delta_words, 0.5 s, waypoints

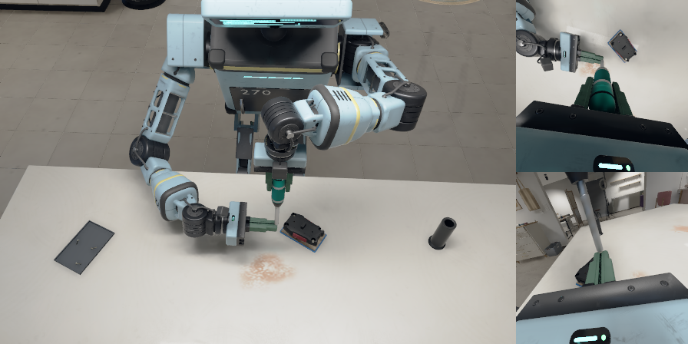R 35 962 598, 100 6 -5, -5 0 -100, 2. L 45 783 598, 0 100 -1, 100 0 -5, 32. Base. Camera 1073, 0 78 63, 100 0 0

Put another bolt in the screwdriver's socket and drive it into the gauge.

R right 1 up 1 tipaway 0 close 2 L down 2 tipaway 0 close 32 B500500500
